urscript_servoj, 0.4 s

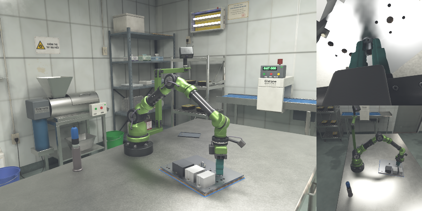R joints -6 46 -11 80 -7 64 124, 509 -7 795, 0 0 -100, -53 85 0, 14. Camera 948 -901 1259, -65 74 -18, 75 66 -2
servoj([-0.1126, 0.8114, -0.1976, 1.3931, -0.1308, 1.1246, 2.1557])
rq_move(217)

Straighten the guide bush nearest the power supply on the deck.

servoj([-0.1103, 0.8189, -0.1956, 1.3824, -0.1368, 1.1383, 2.1441])
rq_move(182)
